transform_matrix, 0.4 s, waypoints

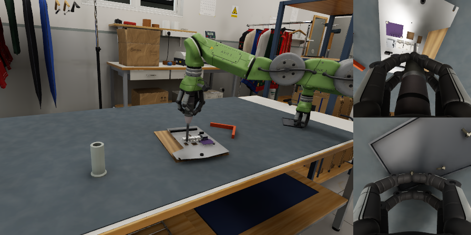R 510 -234 0, -2 0 -100, 27 -96 0, 0, tips 18 -6 130, 18 7 130, -18 5 129, -18 -5 130. L 571 494 151, 10 -5 -99, -1 100 -5, 0, tips 22 3 141, 18 -9 143, -18 -8 143, -18 18 146. Base. Camera -129 990 404, 81 -50 -31, -51 -86 6
right matrix: 0.963 0.268 -0.016 0.510 0.268 -0.963 -0.001 -0.234 -0.016 -0.003 -1.000 0.000; gripper: 0.000; thumb: 0.018 -0.006 0.130; index: 0.018 0.007 0.130; middle: -0.018 0.005 0.129; ring: -0.018 -0.005 0.130
left matrix: -0.995 -0.015 0.097 0.571 -0.020 0.999 -0.050 0.494 -0.096 -0.052 -0.994 0.151; gripper: 0.000; thumb: 0.022 0.003 0.141; index: 0.018 -0.009 0.143; middle: -0.018 -0.008 0.143; ring: -0.018 0.018 0.146
base: 0.000 0.000 0.000

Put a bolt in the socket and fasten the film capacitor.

right matrix: 0.963 0.268 -0.022 0.510 0.268 -0.963 -0.002 -0.233 -0.022 -0.004 -1.000 -0.002; thumb: 0.018 0.002 0.125; index: 0.018 -0.007 0.121; middle: -0.018 -0.008 0.121; ring: -0.018 0.008 0.121
left matrix: -0.996 -0.014 0.090 0.571 -0.019 0.998 -0.055 0.493 -0.089 -0.056 -0.994 0.161; thumb: 0.018 -0.003 0.137; index: 0.018 0.012 0.131; middle: -0.018 0.012 0.131; ring: -0.018 -0.011 0.131
